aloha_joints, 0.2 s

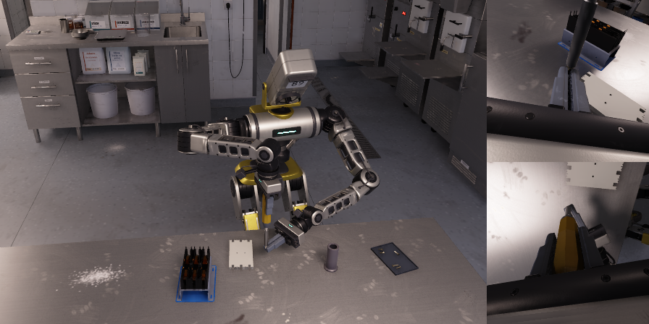R joints 114 41 -100 90 -72 97 135, 472 -202 1015, 0 0 -100, -100 -5 0, 30. L joints 55 12 -84 85 -139 8 15, 467 -191 844, 34 -92 -22, -94 -34 0, 3. Torso joints 339. Base. Camera 1615 -610 1864, -84 24 -49, 28 96 0
[0.964, 0.216, -1.466, 1.481, -2.418, 0.144, 0.267, 0.03, 1.992, 0.716, -1.744, 1.570, -1.255, 1.686, 2.363, 0.27, 0.339, 0.000, 0.000, 0.000]

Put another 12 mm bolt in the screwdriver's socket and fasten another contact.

[0.963, 0.218, -1.464, 1.484, -2.419, 0.143, 0.266, 0.00, 2.007, 0.716, -1.764, 1.574, -1.247, 1.673, 2.533, 0.00, 0.339, 0.000, 0.000, 0.000]
